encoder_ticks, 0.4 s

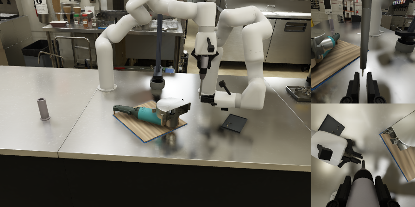R joints 110 45 -71 72 36 81 39, 330 239 287, 18 3 -98, 13 -99 -1, 38. L joints -14 30 -14 133 50 101 -168, 336 270 95, -27 -96 -12, -96 26 5, 11. Camera 1468 48 674, -88 -3 -48, -5 100 3
3297,2565,1241,2865,2455,2971,2491,38,1892,2387,1886,3556,2615,3193,138,11

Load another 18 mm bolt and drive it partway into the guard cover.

3297,2553,1236,2869,2448,2976,2476,0,1891,2398,1843,3505,2585,3222,202,15
